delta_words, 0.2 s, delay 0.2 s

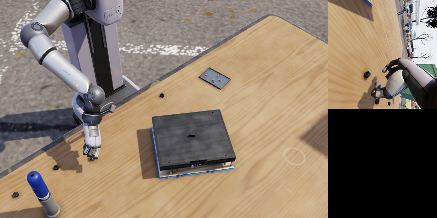R -243 981 628, -41 90 -15, 36 1 -93, 18, tips 14 18 91, 14 61 92, 6 36 62, -8 34 56. Base. Camera 1788, 1 77 64, 100 -1 0

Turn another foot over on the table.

R left 1 down 18 tipnear 6 ccw 1 tipleft 18 open 1t500500500i500500500m500500500r500500500
